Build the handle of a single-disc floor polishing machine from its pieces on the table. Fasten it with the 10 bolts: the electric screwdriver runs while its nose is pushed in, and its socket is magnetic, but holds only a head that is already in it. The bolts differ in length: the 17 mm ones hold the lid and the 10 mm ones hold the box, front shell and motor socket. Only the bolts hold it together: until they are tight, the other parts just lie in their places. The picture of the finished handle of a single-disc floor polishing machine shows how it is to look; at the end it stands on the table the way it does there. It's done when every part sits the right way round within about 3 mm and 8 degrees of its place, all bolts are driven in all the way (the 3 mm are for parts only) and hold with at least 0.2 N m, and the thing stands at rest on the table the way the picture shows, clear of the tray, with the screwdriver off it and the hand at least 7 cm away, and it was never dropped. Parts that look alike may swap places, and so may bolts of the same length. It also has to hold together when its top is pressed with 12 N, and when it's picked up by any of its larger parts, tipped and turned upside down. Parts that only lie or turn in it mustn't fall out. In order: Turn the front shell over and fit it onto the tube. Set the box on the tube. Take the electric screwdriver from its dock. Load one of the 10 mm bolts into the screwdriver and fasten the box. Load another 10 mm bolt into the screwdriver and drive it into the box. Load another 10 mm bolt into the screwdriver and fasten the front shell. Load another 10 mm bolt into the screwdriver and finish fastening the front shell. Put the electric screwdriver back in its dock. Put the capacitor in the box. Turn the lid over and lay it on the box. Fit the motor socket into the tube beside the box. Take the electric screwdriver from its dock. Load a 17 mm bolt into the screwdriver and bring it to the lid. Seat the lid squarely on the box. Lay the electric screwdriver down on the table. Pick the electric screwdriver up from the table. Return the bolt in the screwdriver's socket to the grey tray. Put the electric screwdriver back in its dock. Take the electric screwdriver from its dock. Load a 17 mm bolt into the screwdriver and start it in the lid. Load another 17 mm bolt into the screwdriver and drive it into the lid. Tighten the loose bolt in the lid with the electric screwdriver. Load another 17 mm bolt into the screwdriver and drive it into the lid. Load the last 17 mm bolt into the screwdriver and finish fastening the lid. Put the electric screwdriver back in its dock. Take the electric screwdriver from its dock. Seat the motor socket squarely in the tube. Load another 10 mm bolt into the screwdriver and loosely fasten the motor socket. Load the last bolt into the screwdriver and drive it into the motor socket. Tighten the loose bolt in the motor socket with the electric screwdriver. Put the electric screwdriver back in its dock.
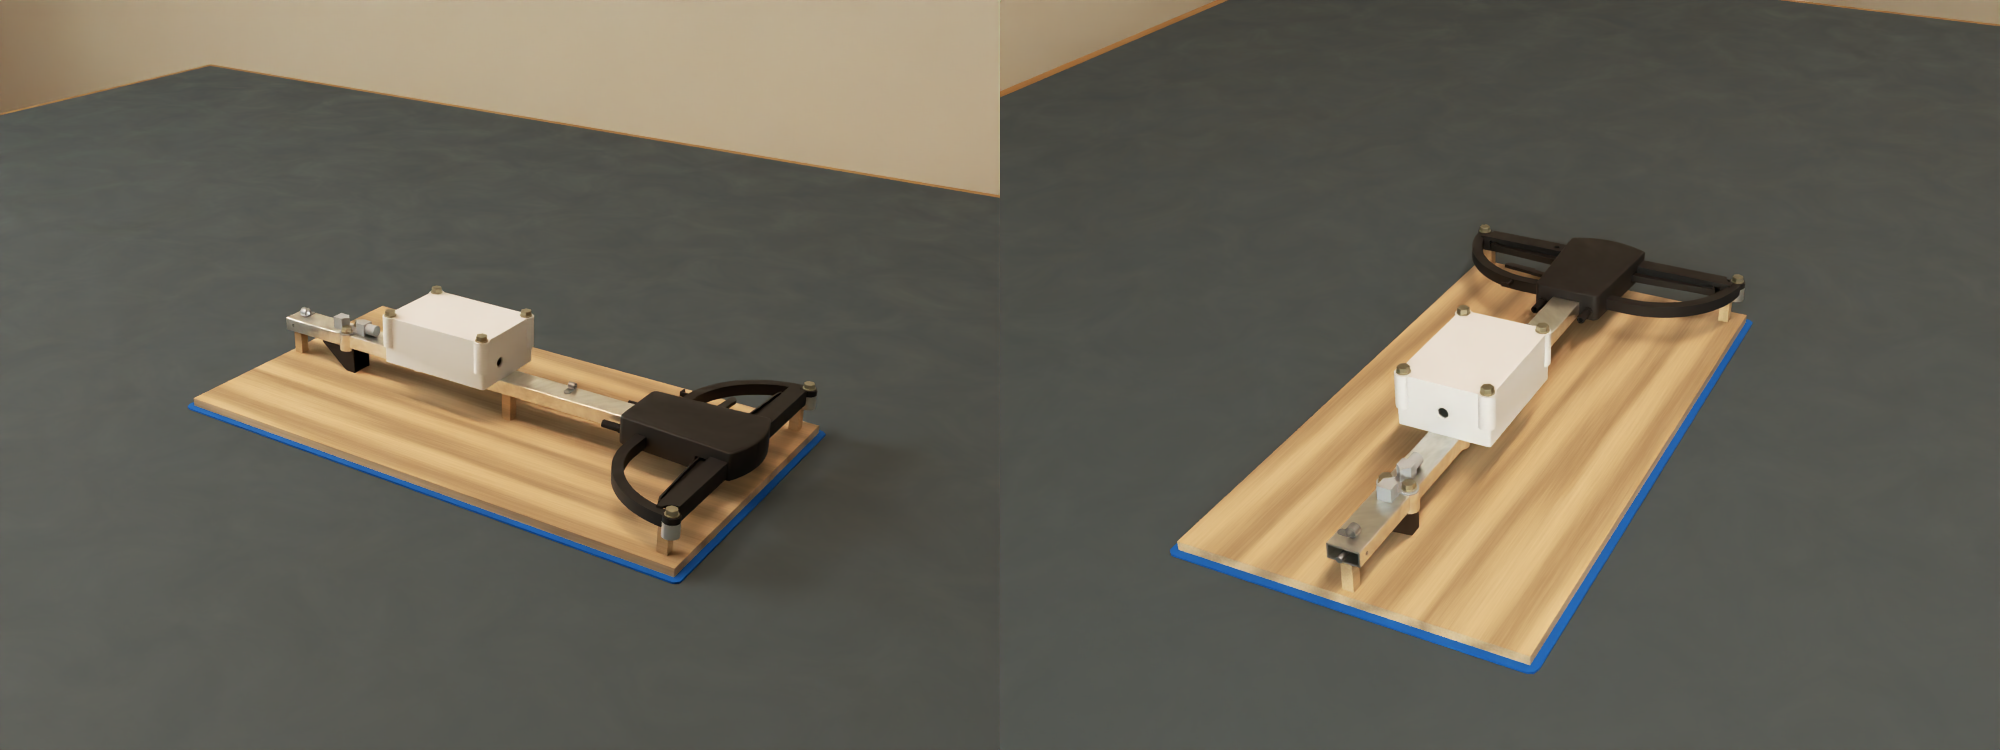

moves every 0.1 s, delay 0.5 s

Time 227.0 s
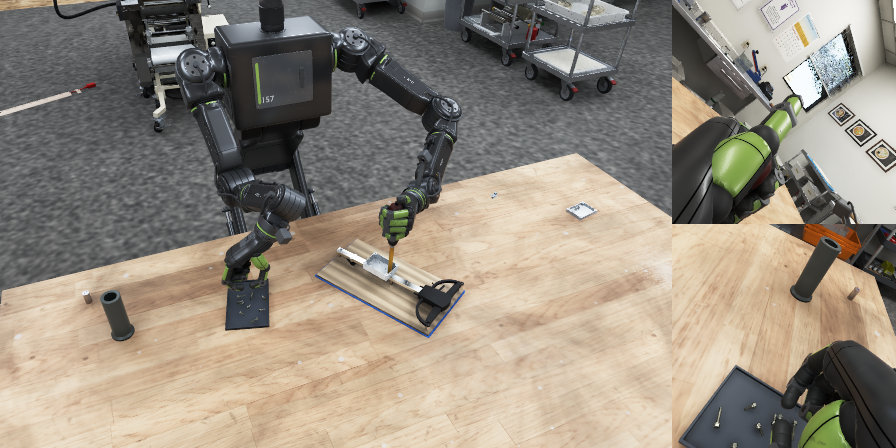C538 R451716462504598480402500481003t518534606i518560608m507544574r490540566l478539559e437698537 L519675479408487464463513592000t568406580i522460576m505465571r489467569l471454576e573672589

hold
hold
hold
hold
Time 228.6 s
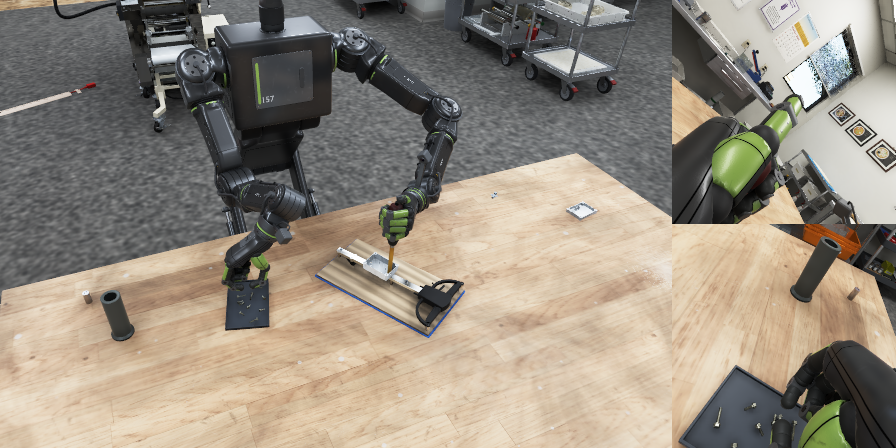C538 R451716462504598480402500481003t518534606i518560608m507544574r490540566l478539559e437698537 L519675479408487464463513592000t568406580i522461576m505466570r489468569l471454576e573672589

hold
hold
hold
hold
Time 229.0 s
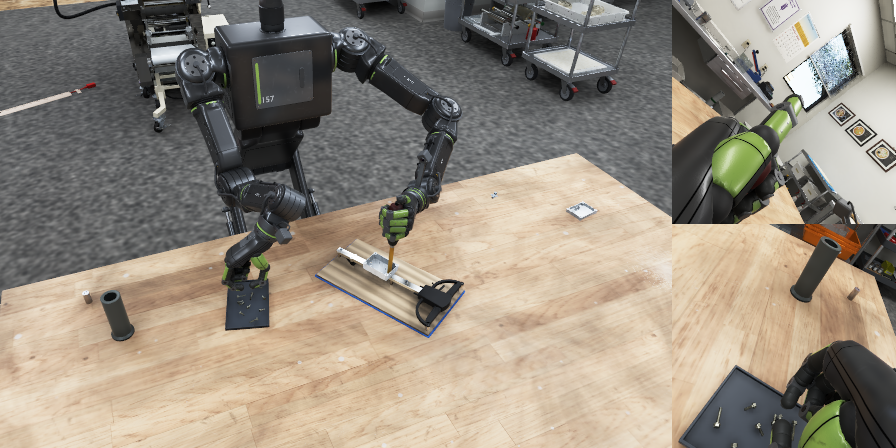C538 R451716462504598480402500481003t518534606i518560608m507544574r490540566l478539559e437698537 L519675479408487464463513592000t568406580i522461576m505466570r489468569l471454576e573672589

hold
hold
hold
hold
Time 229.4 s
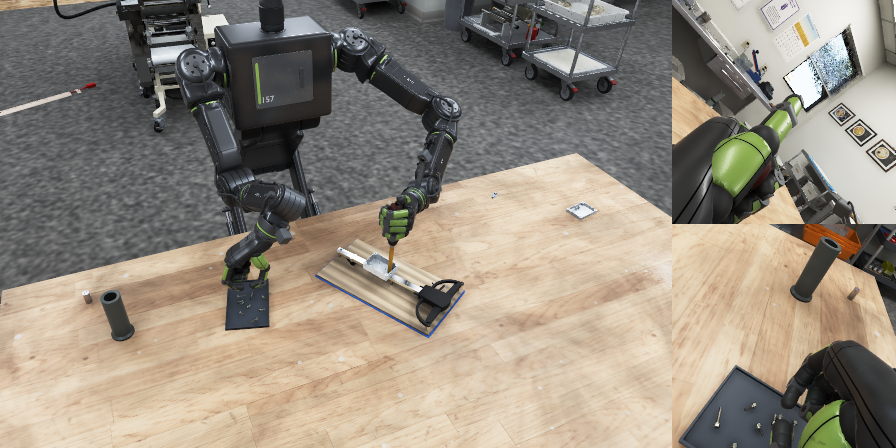C538 R451716462504598480402500481003t518534606i518560608m507544574r490540566l478539559e437698537 L519675479408487464463513592000t568406580i522461576m505466570r489468569l471454576e573672589

hold
L499502501
L499499500
L500499500
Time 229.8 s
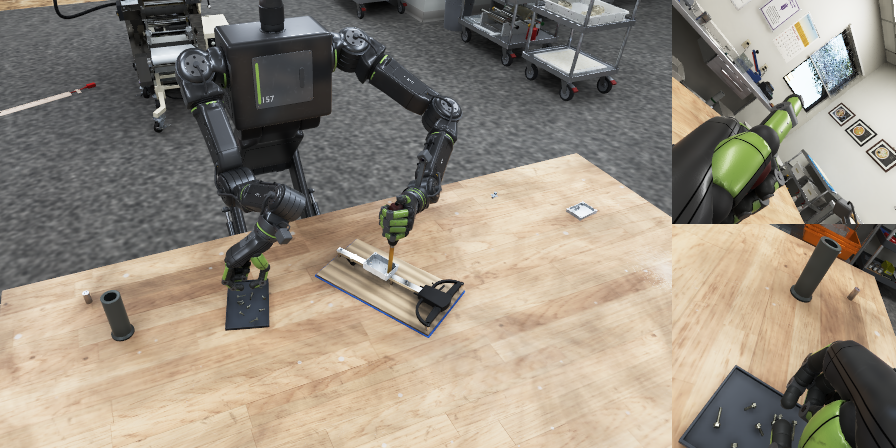C538 R451716462504598480402500481003t518534606i518560608m507544574r490540566l478539559e437698537 L519675479408487464463513592000t568406580i522461576m505466570r489468569l471454576e573672589

L500500501
hold
hold
hold
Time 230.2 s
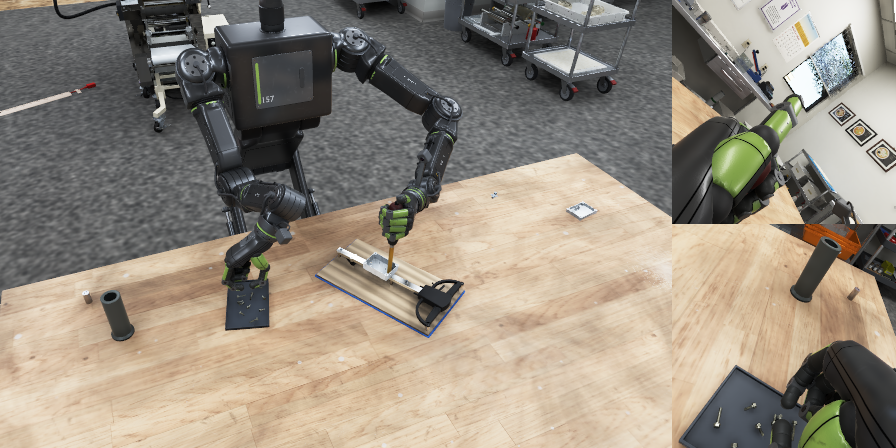C538 R451716462504598480402500481003t518534606i518560608m507544574r490540566l478539559e437698537 L519674479408488464462513592000t568406580i522461576m505466570r489468568l471454576e573672589

hold
hold
hold
hold
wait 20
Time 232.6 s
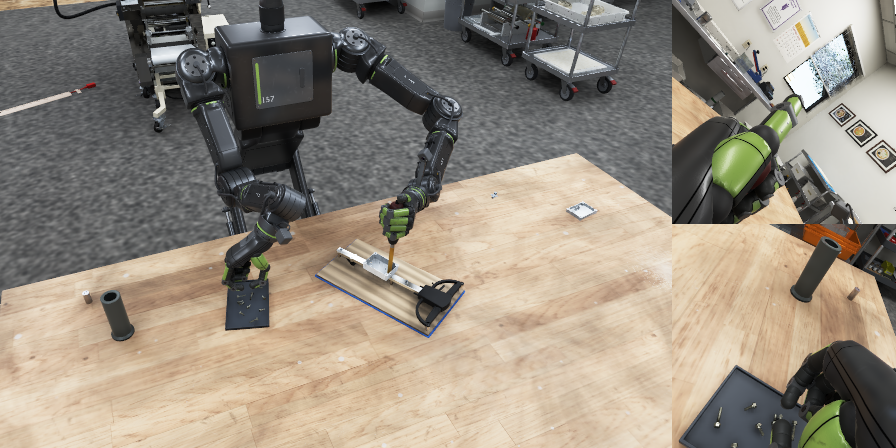C538 R451716462504598480402500481003t518534606i518560608m507544574r490540566l478539559e436698537 L519674479408487464462513592000t568406580i522461576m505466570r489468568l471454576e573671589

hold
hold
hold
hold
hold
hold
Lm500499495
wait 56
L499500501
L499497501
L499491501
L498484501
L498477501
R499499501 L498476501
L498479501
L499485501
L500492500
